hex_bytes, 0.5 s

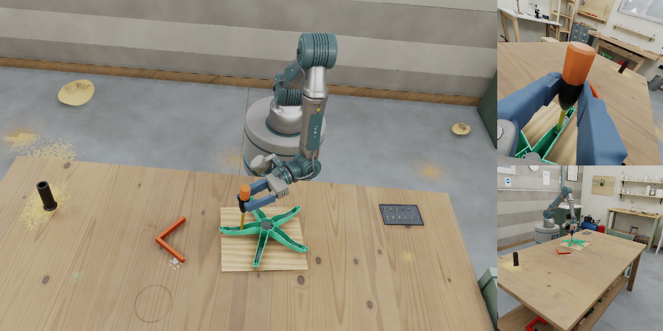R 38 1108 973, -87 25 -43, -44 0 90, 31. Base. Camera 1283, 4 70 71, 100 -6 0

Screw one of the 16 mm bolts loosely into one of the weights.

7F47F57CF800800800C1D800800800
